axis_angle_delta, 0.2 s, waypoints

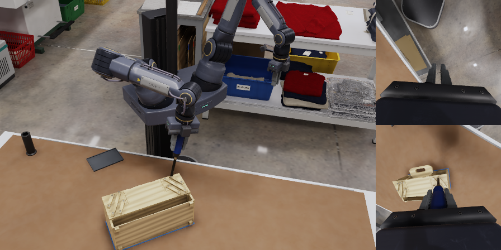R 481 -277 300, -3 -19 -98, 23 95 -19, 30. L 345 330 312, 0 -1 -100, -26 97 -1, 11. Base. Camera 1339 -798 1186, -66 43 -62, 54 84 2

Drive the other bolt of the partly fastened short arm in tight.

right position: -0.2 -0.8 0.1; rotation: 1.00 -0.10 0.00 3.6; gripper: 0.0
left position: 0.0 0.0 0.0
